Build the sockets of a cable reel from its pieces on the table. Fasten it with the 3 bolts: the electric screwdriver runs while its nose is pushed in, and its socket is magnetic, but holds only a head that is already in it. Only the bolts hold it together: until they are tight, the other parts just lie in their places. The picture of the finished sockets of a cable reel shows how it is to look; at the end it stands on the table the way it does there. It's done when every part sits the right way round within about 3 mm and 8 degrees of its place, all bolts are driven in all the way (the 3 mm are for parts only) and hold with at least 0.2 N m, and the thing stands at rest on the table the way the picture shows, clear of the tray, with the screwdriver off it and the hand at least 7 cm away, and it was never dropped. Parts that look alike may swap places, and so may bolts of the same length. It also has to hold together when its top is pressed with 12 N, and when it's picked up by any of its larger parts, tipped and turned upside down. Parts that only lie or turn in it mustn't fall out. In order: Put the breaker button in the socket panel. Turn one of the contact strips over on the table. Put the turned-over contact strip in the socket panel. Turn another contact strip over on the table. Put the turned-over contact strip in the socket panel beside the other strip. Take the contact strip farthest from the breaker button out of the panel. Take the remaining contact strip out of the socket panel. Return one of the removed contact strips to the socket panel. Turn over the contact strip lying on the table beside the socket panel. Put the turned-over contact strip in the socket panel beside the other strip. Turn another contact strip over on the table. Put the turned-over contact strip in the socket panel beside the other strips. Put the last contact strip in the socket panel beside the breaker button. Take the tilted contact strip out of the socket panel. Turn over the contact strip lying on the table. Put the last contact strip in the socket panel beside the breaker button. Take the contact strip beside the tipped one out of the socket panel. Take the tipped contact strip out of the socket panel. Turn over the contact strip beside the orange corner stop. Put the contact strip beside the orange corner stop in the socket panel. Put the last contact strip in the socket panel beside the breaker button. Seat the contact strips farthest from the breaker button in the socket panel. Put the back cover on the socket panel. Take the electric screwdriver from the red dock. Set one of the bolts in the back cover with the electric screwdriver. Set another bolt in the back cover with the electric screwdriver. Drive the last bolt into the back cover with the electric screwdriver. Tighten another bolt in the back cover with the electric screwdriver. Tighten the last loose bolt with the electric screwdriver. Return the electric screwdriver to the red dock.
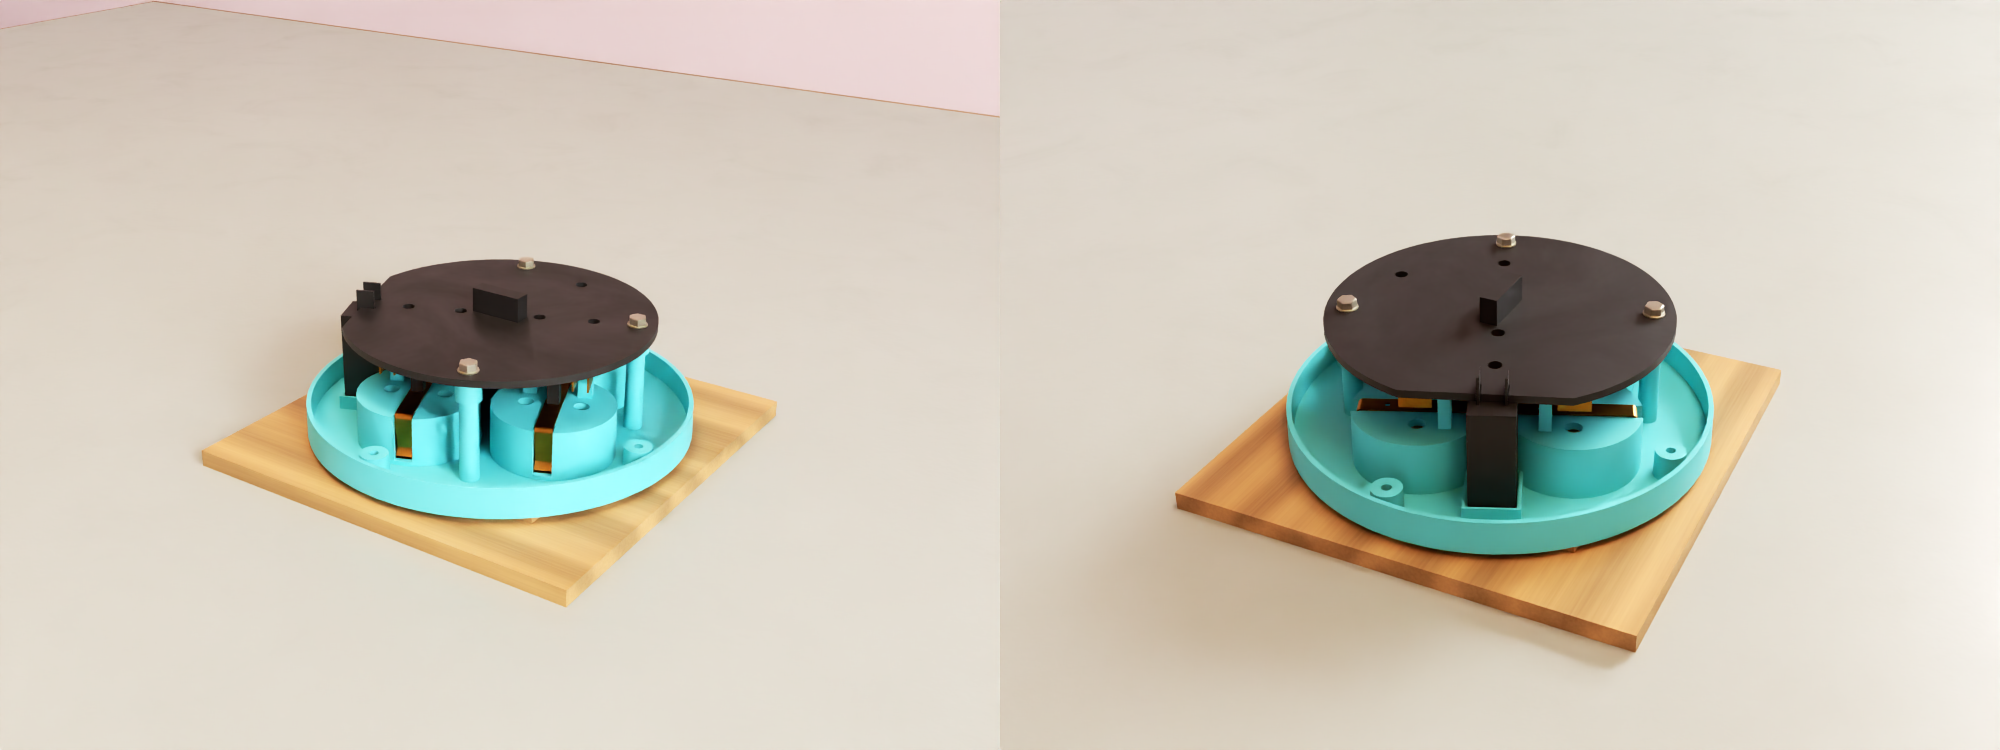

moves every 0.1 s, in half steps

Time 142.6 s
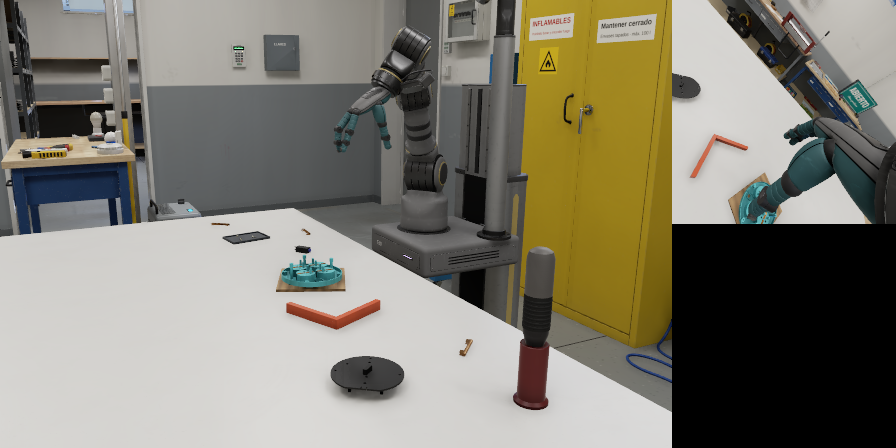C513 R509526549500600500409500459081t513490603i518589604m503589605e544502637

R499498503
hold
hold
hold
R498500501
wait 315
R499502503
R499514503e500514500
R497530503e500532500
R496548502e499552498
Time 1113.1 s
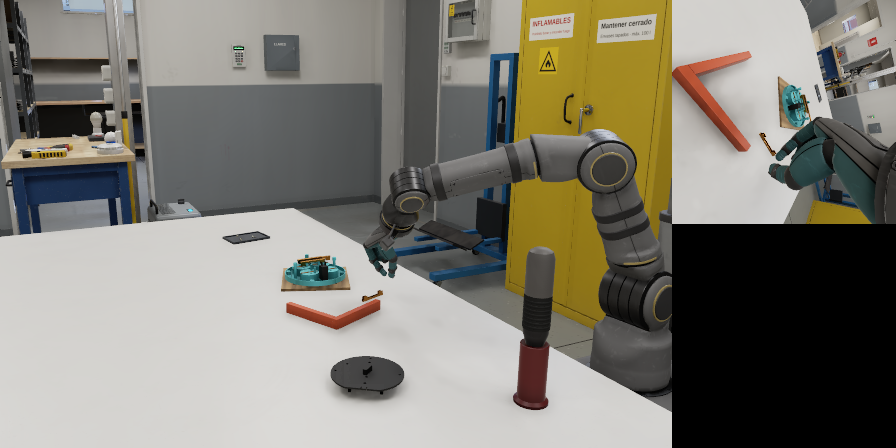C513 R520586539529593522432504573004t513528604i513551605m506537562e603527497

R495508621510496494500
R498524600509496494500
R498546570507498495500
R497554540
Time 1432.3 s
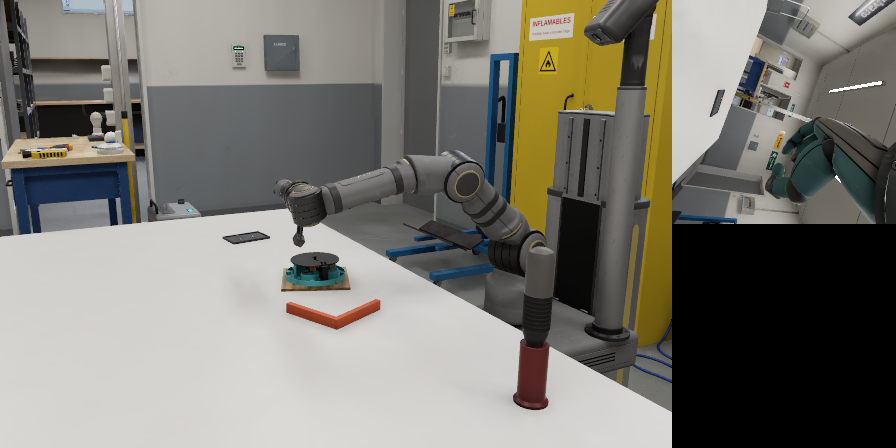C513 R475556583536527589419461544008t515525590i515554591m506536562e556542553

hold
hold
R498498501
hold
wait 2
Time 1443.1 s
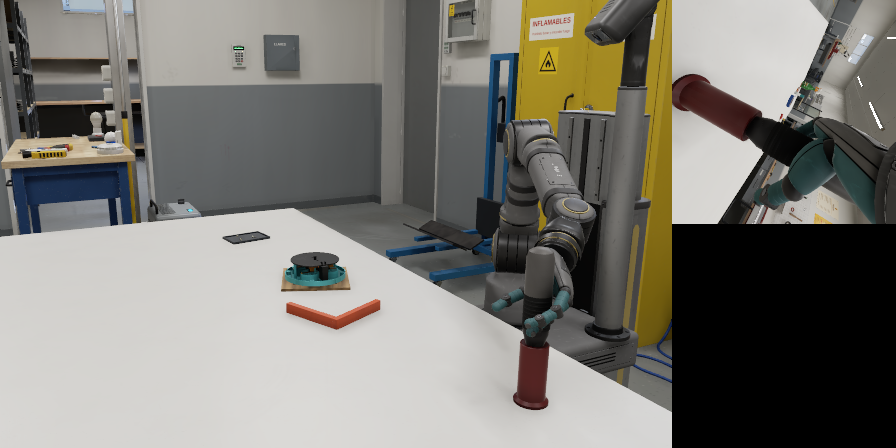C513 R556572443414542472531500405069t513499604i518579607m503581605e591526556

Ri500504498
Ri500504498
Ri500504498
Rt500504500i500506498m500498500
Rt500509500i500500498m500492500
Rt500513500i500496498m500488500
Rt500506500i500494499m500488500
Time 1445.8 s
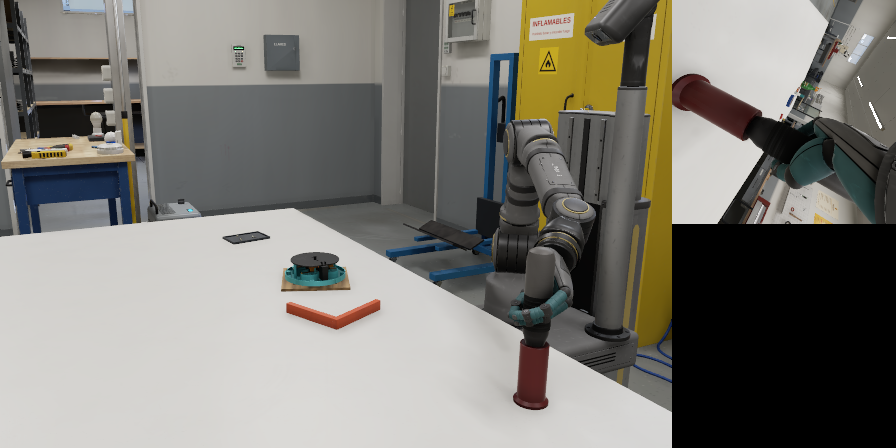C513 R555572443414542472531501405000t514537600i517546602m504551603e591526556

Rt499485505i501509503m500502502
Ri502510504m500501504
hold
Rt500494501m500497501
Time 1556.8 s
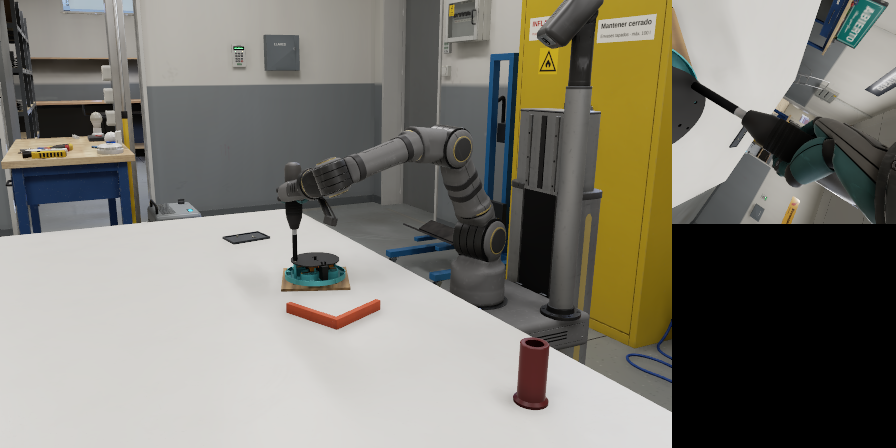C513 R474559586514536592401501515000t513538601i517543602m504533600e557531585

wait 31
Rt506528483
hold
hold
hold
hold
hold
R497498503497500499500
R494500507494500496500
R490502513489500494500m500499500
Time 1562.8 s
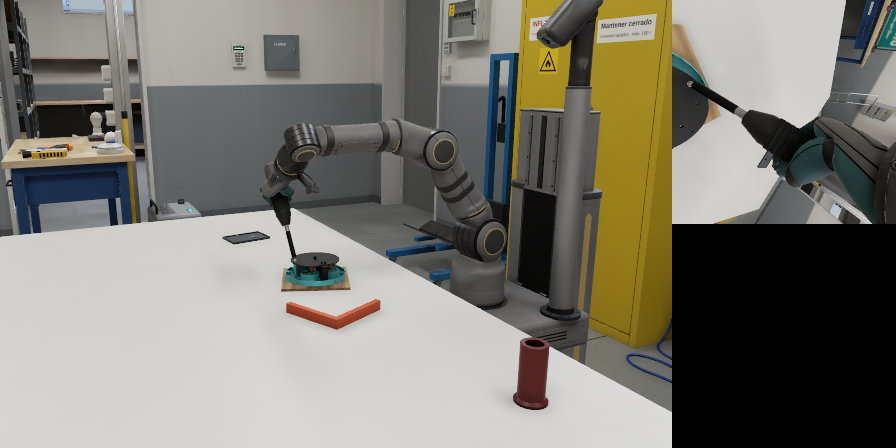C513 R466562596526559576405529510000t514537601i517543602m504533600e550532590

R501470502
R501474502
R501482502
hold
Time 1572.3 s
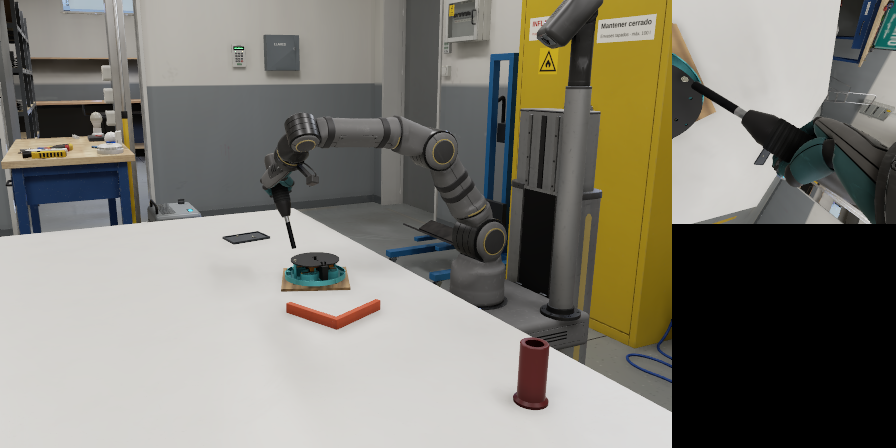C513 R466557596526559576405529510000t514537601i517543602m504533600e550532590

R499464498497500508500
R499464498497500508500
R500474500
R500484500497500503500m500497499
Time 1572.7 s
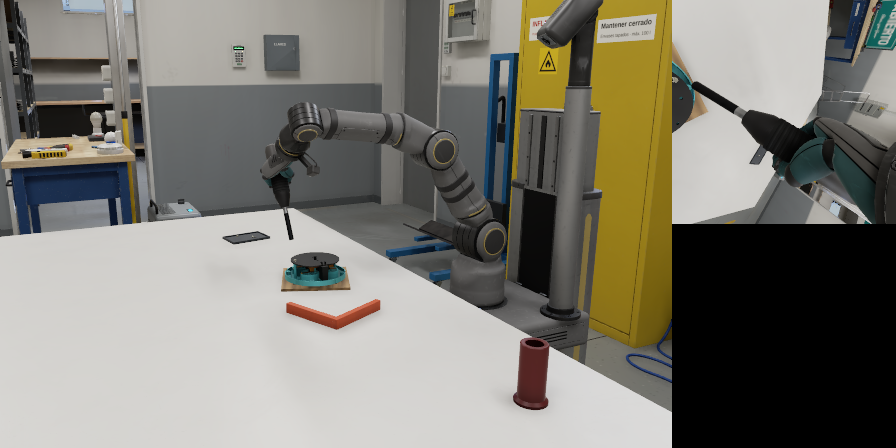C513 R466553596524561575404525510000t514537601i517543602m504533600e550532590

hold
Rm500497498
hold
Rm500498498
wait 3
Rm500498499
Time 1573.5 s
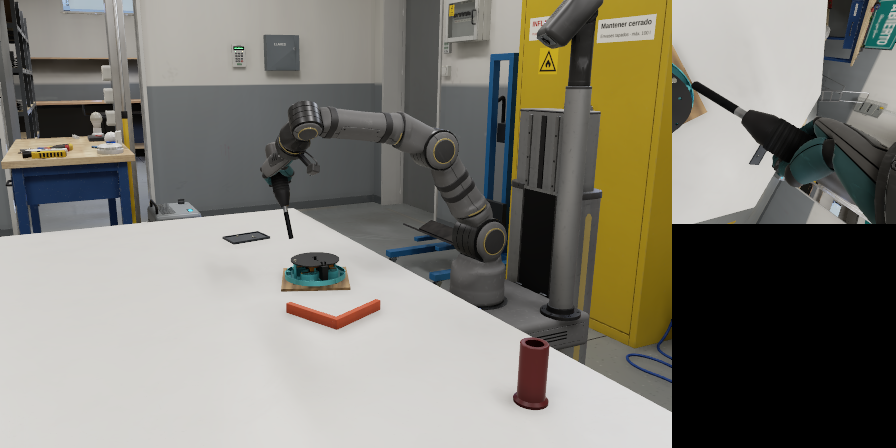C513 R466552596523562575404525509000t514537601i517543602m504533600e550532590

B500496500
B499490500
B498482500
R500498504 B498476500
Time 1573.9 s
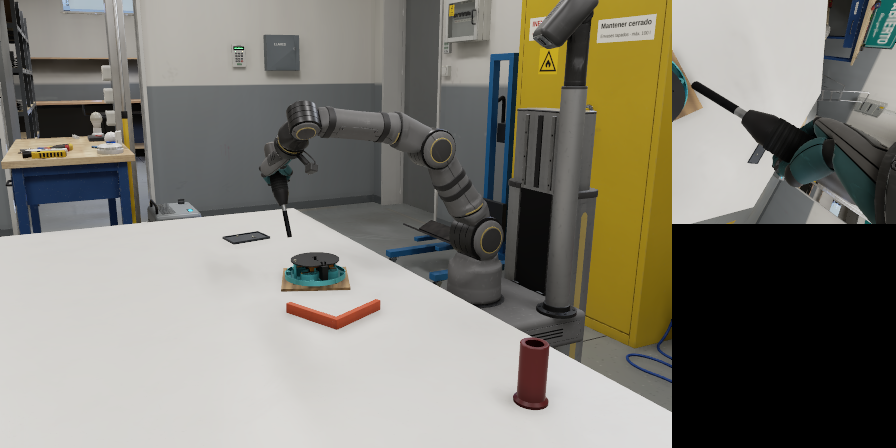C513 R464552600523562575404525509000t514537601i517543602m504533600e549532594

B498469500
B497462500
B496456500
B496451500
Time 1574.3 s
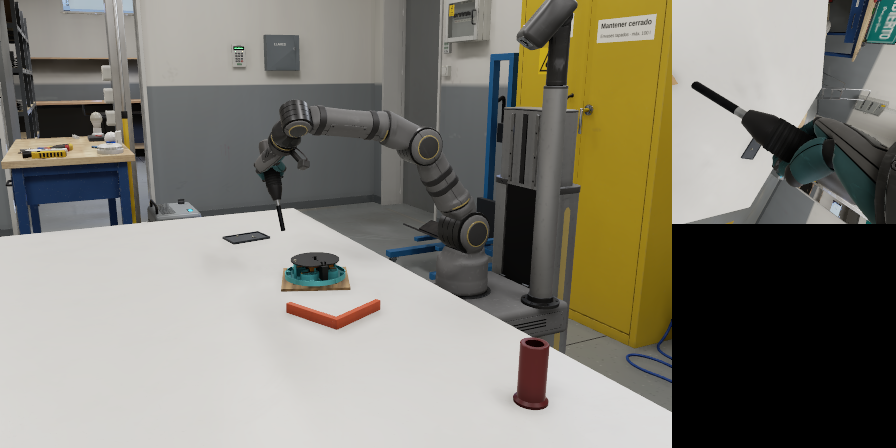C513 R459552616523562575404525509000t514537601i517543602m504533600e544532608

B496446501
B495441501
B495436500
R501498502 B494432500
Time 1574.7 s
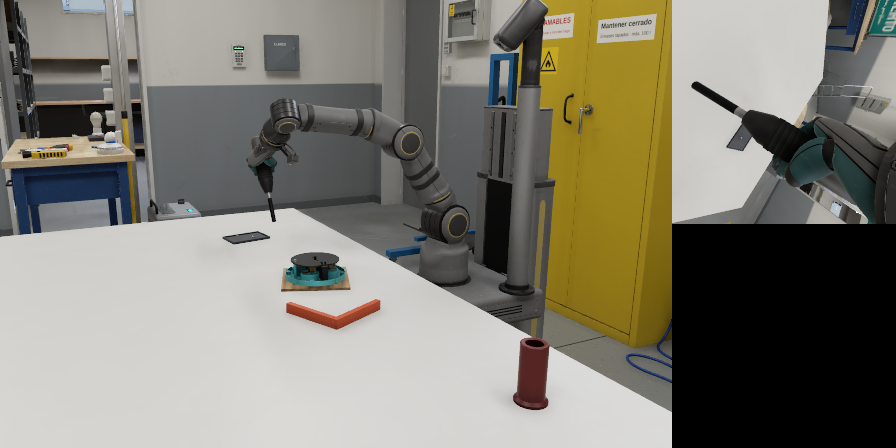C513 R451552640523562575404525509000t514537601i517543602m504533600e537532631

B494430500
B494428500
B494426500
B494424501
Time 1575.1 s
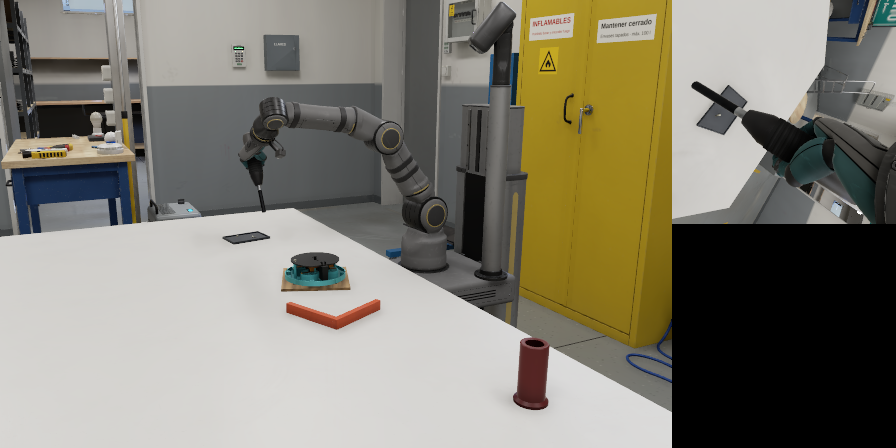C513 R442552669523562575404525509000t514537601i517543602m504533600e528532660

B494424501
B494425500
B494426500
B494427500
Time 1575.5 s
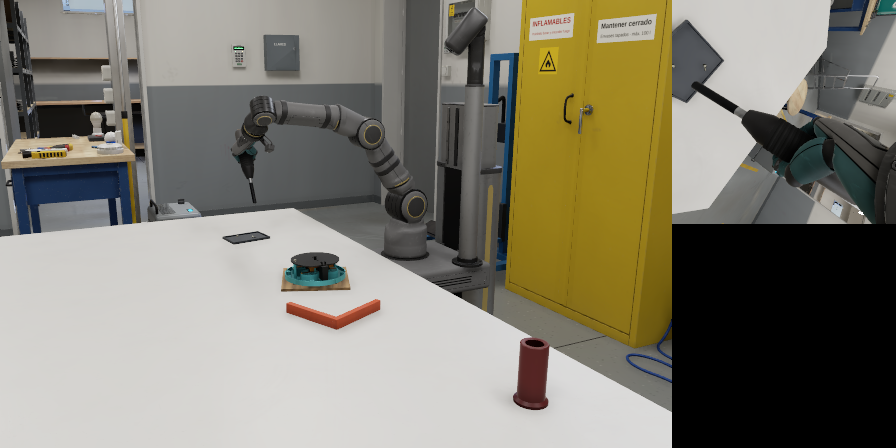C513 R432552699523562575404525509000t514537601i517543602m504533600e518532690

B494430500
B495433500
B495436501
B495440501
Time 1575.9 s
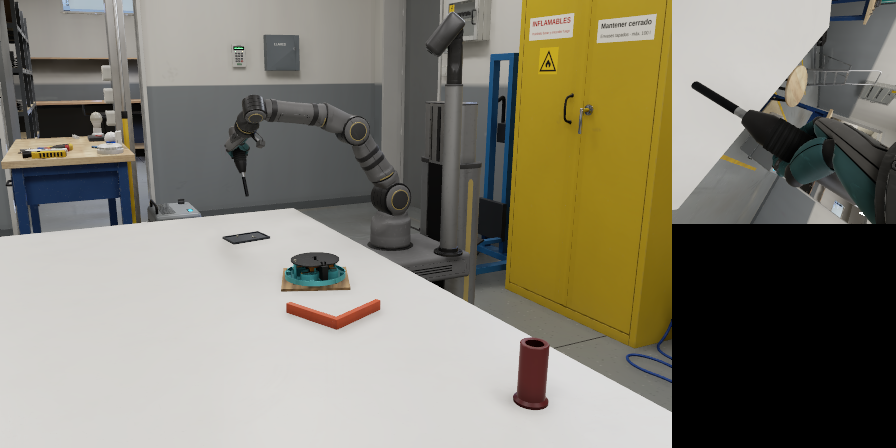C513 R423552725523562575404525509000t514537601i517543602m504533600e509532717

B495446500
B496451500
B497456500
B497462500
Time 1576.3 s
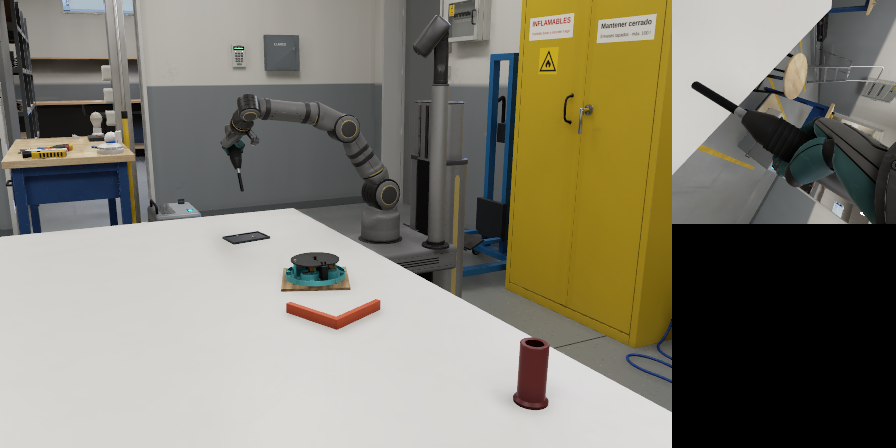C513 R417552744523562575404525509000t514537601i517543602m504533600e502532737

B497469500
B498476500
B499482500
Rt505528482 B499489500
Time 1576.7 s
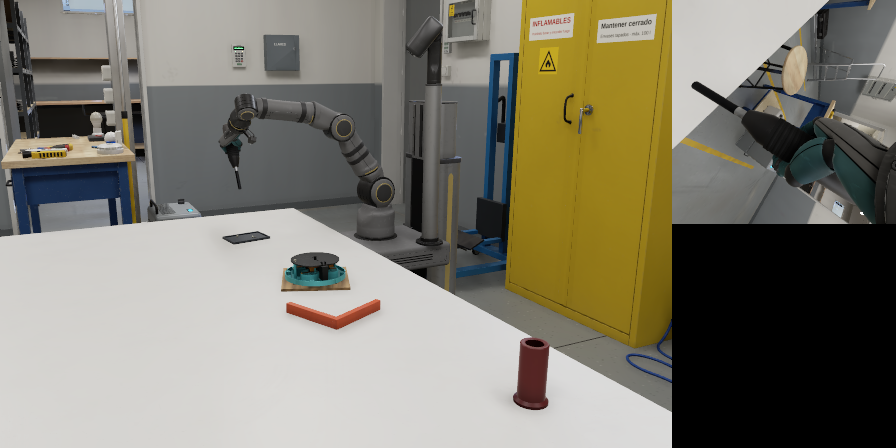C513 R414552753523562575404525509000t514537601i517543602m504533600e499532747

hold
hold
hold
hold
hold
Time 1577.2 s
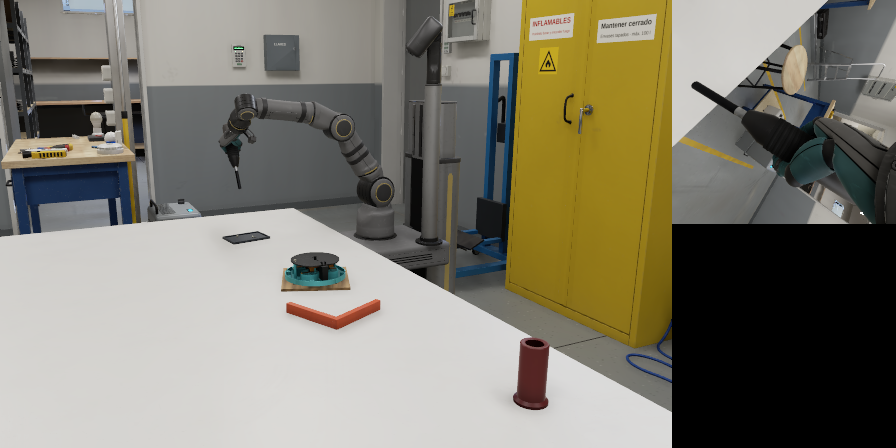C513 R414552753523562575404525509000t514537601i517543602m504533600e499532748

hold
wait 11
R503498490501496502500
R505498474502490504500
R506498452503482507500
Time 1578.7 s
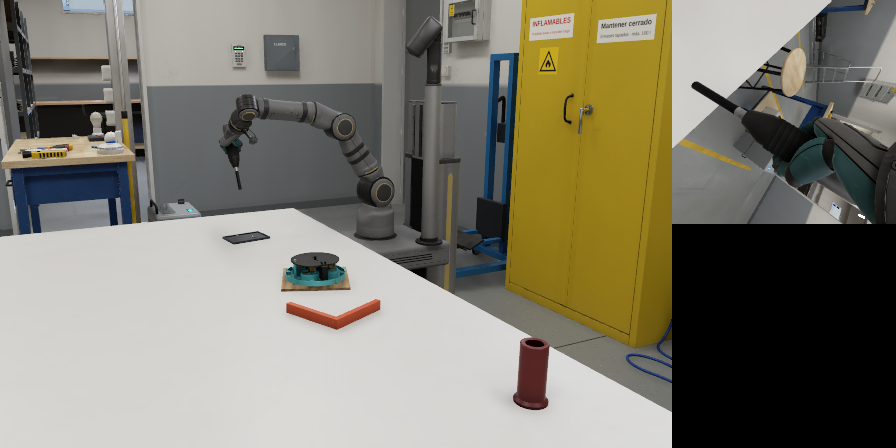C513 R414552751520561576403524506000t514537601i517543602m504533600e500532748

R507498432504474509500
R506500409505464513500
R508500391506458515500
R510502381509454516500
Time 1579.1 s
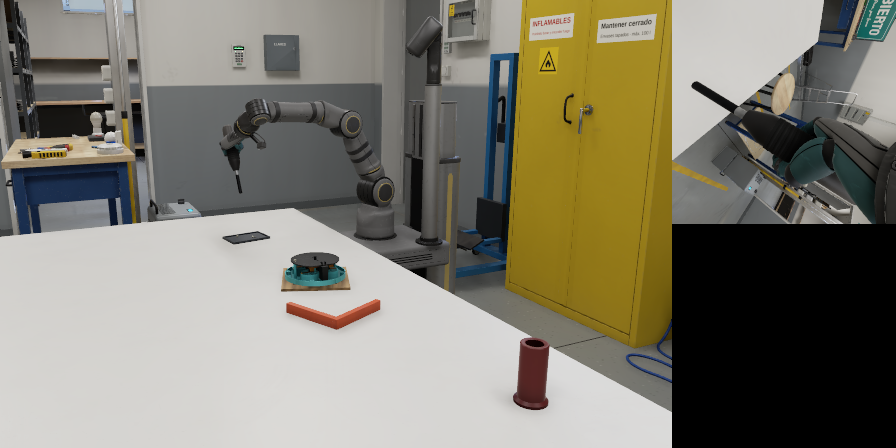C513 R415553736500559581402517487000t514538601i517543602m504533600e504530747

R516504379509452516500
R516508379509452518500
R516508379509452518500
R516508379509450518500
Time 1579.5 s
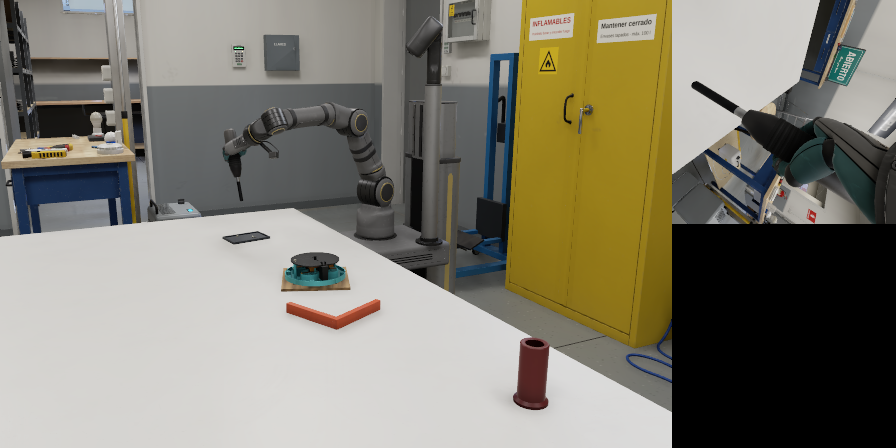C513 R417554716472552580408509462000t514538601i517543602m504533600e509528745

R515506382509450516500
R516504381507450517500
R517504383507452517500
R516510386509452516500
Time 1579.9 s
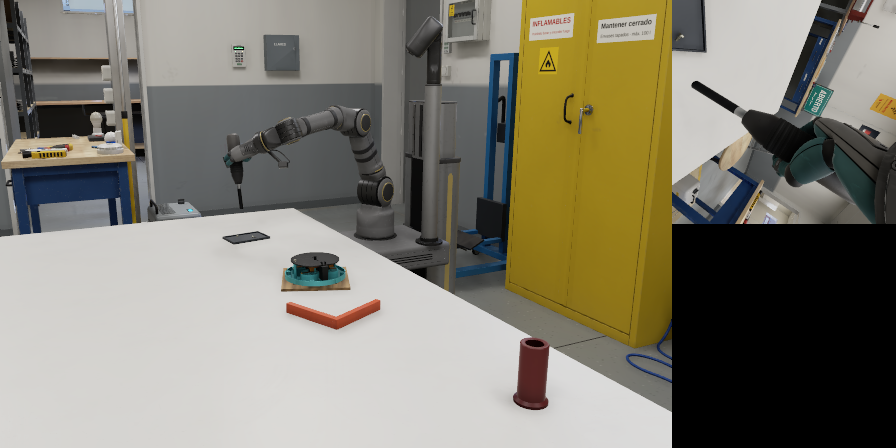C513 R419555695445544571422503438000t514538601i517543602m504533600e512528742

R511518390509452516500
R508534413508460514500
R507550443505470511500
R505552474502480506500
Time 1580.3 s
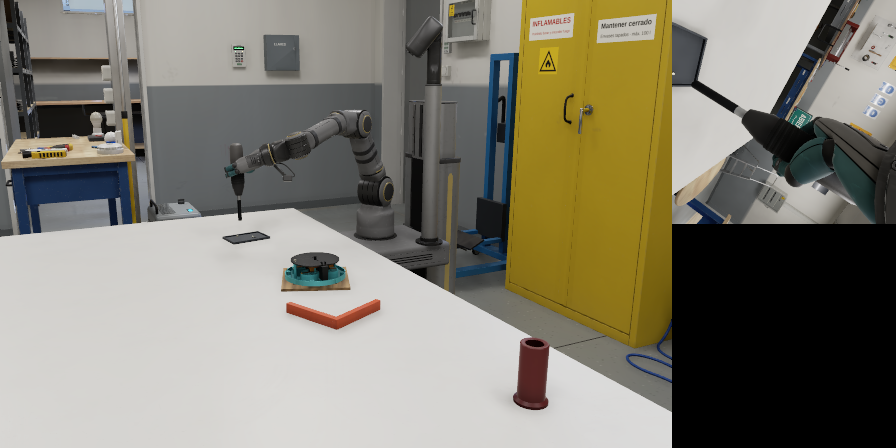C513 R420560680428536559437501422000t514538601i517543602m504533600e512529739

R501544493501488502500
R501528502
hold
hold
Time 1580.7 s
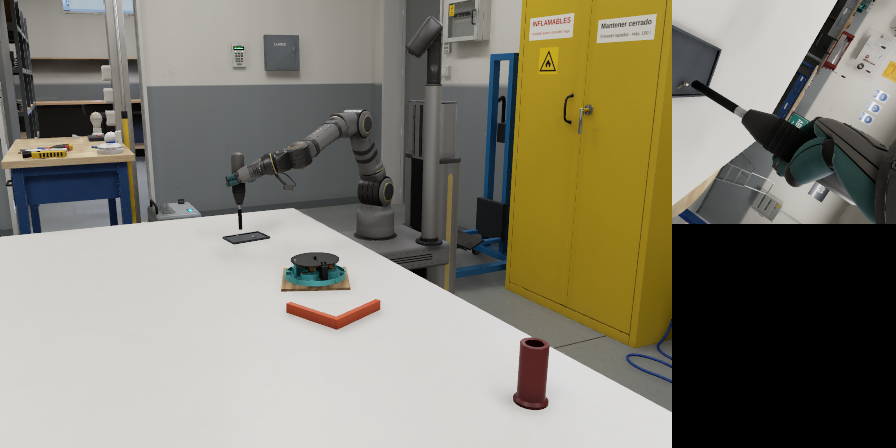C513 R420565680425535556440501420000t514538601i517543602m504533600e512529740

R499498503
hold
hold
hold
hold
hold
hold
hold
hold
hold
Rm500499500
hold
hold
Rm500498499
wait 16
Rt505528483
hold
hold
hold
hold
hold
hold
hold
hold
hold
hold
hold
hold
hold
hold
R495502504
R486508508500500500500
R484514509
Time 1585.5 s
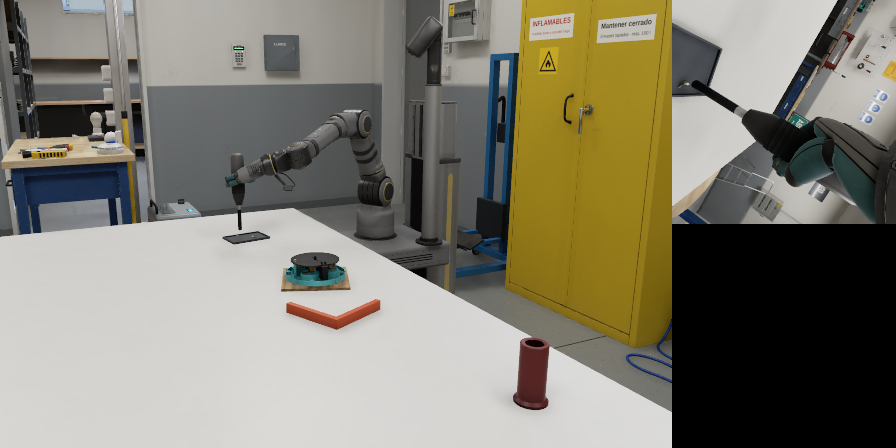C513 R419566680425535557440501420000t514537601i517543602m504533600e512529740

R487518505
R493514503498498501500t505528482
R496508502
hold
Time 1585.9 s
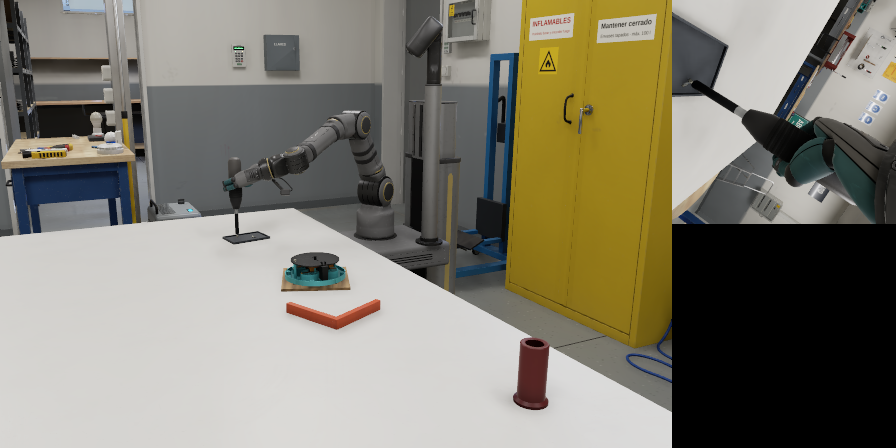C513 R417569681425534556440500420000t514538601i517543602m504533600e511530739

R501498502
hold
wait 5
R499500503
R499502503
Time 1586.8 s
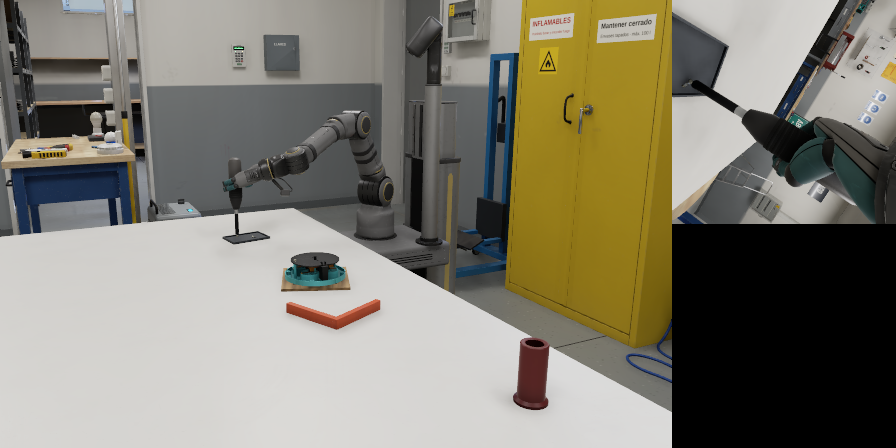C513 R418569681424534556441500420000t514538601i517543602m504533600e511530739

R498504501
R500504500
hold
R501502502
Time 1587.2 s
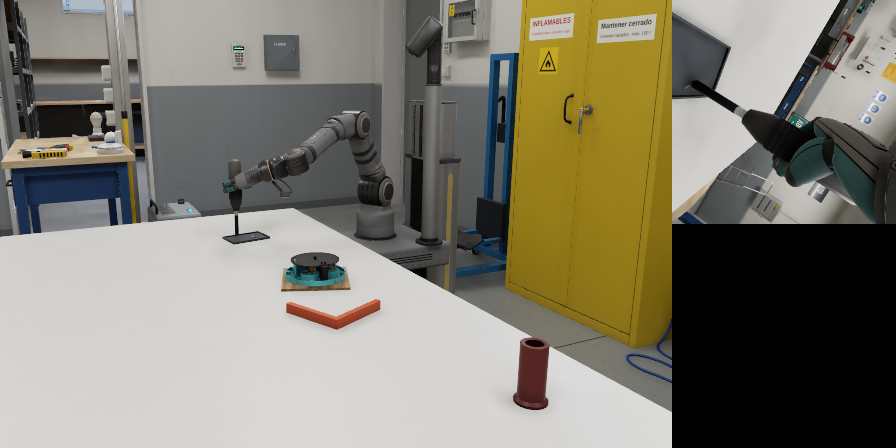C513 R417570681424534556441500420000t514538601i517543602m504533600e511530739

hold
hold
R506500504500498500500
R511500506500492500500
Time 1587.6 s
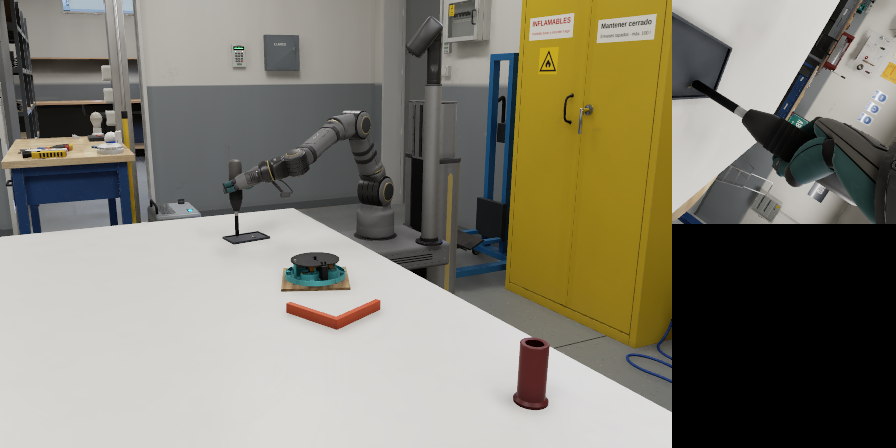C513 R418570681424534556441500419000t514538601i517543602m504533600e511530739

R516500508500488500500
R519498510499484498500
R520498511499484498500
R520498511501484497500
